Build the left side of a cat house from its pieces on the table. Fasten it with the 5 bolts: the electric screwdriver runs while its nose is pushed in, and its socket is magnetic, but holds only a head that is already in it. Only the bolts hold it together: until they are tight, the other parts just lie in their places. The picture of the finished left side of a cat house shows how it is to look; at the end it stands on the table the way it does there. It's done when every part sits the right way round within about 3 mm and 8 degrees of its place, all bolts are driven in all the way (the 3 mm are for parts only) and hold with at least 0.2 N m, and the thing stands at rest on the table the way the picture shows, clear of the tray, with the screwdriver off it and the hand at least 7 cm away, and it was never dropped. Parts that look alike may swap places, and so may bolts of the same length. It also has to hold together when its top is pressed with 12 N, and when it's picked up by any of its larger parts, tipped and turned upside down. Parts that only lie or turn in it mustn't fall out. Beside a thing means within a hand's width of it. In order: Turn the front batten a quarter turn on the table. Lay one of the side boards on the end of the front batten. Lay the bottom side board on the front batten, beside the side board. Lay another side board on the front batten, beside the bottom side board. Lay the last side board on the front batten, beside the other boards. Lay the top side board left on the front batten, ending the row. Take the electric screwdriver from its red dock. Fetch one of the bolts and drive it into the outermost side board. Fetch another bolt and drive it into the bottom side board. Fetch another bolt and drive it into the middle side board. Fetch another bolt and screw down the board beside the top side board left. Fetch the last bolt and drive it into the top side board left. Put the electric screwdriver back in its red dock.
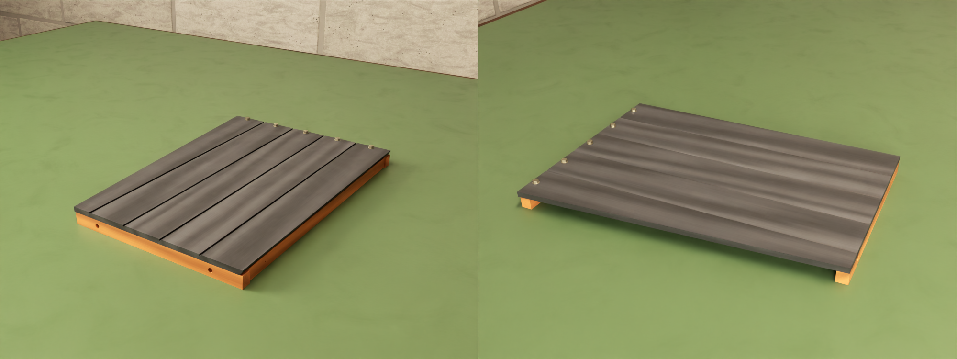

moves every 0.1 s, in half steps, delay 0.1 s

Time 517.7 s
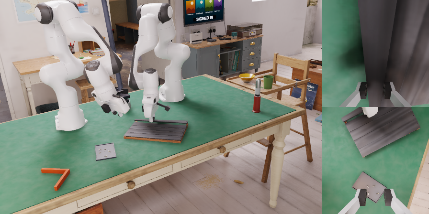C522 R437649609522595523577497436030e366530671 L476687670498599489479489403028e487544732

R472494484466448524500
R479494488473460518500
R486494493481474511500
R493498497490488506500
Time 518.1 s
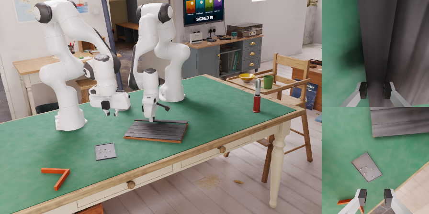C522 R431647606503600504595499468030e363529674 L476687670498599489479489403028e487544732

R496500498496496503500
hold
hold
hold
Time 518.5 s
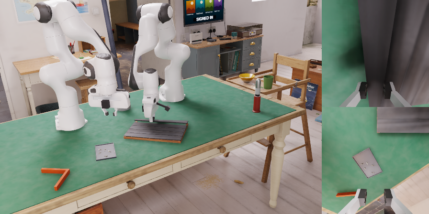C522 R430647605500600500597500474030e363529675 L476687670498599489479489403028e487544732

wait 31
L500504500
L502508501
L502508501
L500506500
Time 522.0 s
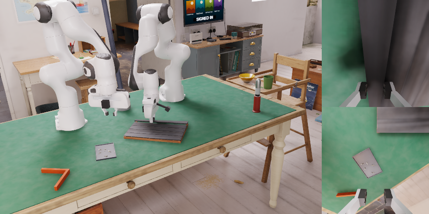C522 R430647605500600500597500474030e363529675 L476688670498599489479489403028e487544731

L500504500
L500504500
L500502500
hold
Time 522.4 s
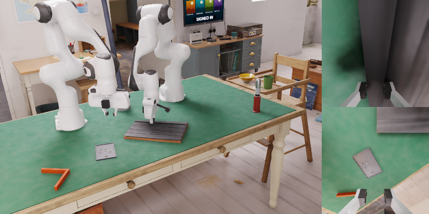C522 R430647605500600500597500474030e363529675 L476689670498599489479489403028e487545730

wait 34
L500500500500500500514
L500500500500500500513
hold
hold
hold
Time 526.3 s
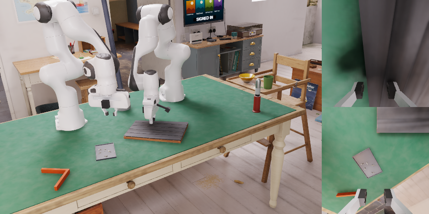C522 R430647605500600500597500474030e363529675 L476689670498599489479489403041e487545730

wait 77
L500494500
L500484500
L504466500500502500513
L514448498501508498500
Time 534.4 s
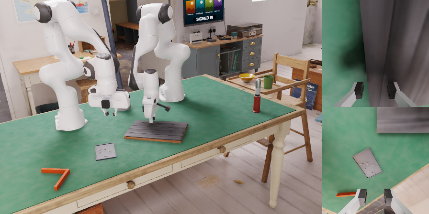C522 R430647605500600500597500474030e363529675 L476687671498599489479489403041e487544731

L535442492499520497500
L562452488500536496500
L584464483502548496500
L599470479503554495500
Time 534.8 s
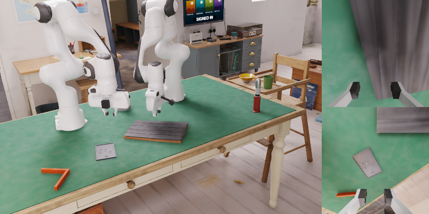C522 R430647605500600500597500474030e363529675 L486676669498599489460489409054e494537740

L604474477501558494500
L606476478501560494500
L603476479501560494500
L604476477501558494500
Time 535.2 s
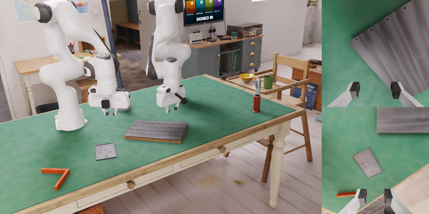C522 R430647605500600500597500474030e363529675 L508671664498600491424492435054e505535742

L604476477501558494500
L606476478500558496500
L605476480500560496500
L606476482501560494500
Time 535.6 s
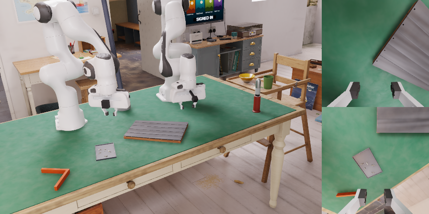C522 R430647605500600500597500474030e363529675 L530666660498600492404496474054e512534742

L606474482501558494500
L604474482500558496500
L603474485500560496500
L602474491500562496500
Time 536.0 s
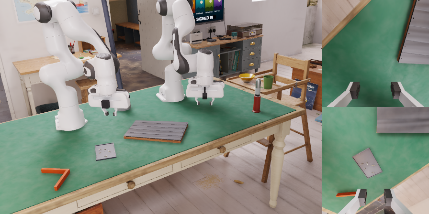C522 R430647605500600500597500474030e363529675 L552660656498600493402499519054e517535741

L603472503500562496500
L602472518501564494500
L599472534503564495500
L595470548502562496500
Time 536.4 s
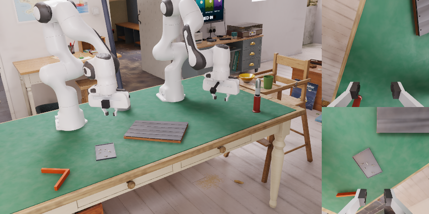C522 R430647605500600500597500474030e363529675 L574654658499600495422502562054e522536741

L592470553501560498500
L591472555501560498500
L590472557502560496500
L589470563502558496500
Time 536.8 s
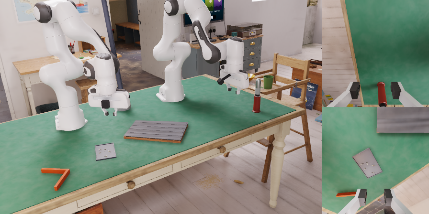C522 R430647605500600500597500474030e363529675 L593648669499600497458502591054e527535745

L586468566501558498500
L584468565501558498500
L582470564501560498500
L585472563503560499500
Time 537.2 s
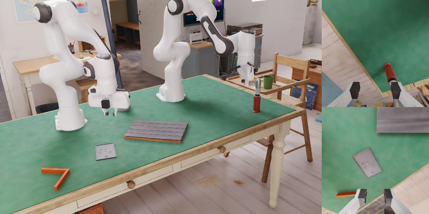C522 R430647605500600500597500474030e363529675 L611642683499600498501502600054e530534749

L583474558503556499500e516506494
L576476550503550499500
L559480539501540498500
L540488528501526498500
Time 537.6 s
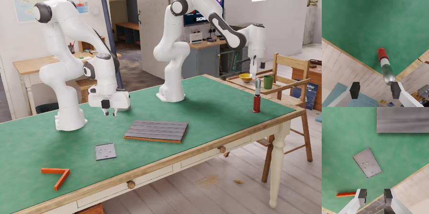C522 R430647605500600500597500474030e363529675 L628636695499600499541501591054e534535749

L520494514500514500500
hold
hold
hold
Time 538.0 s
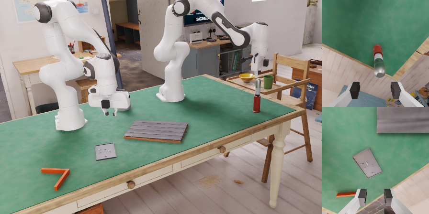C522 R430647605500600500597500474030e363529675 L632635698499600499550501587054e536536749

hold
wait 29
L504508502
L506520505
L509538509
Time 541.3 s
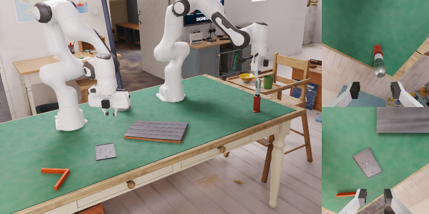C522 R430647605500600500597500474030e363529675 L632635698500600499549501587054e536536749

L510548511
L508552511
L505544504
L500536500
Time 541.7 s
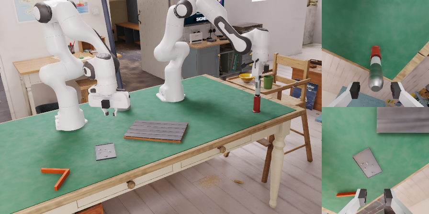C522 R430647605500600500597500474030e363529675 L634645700499600499549501587054e539538745

L497528501
L499516502
hold
hold
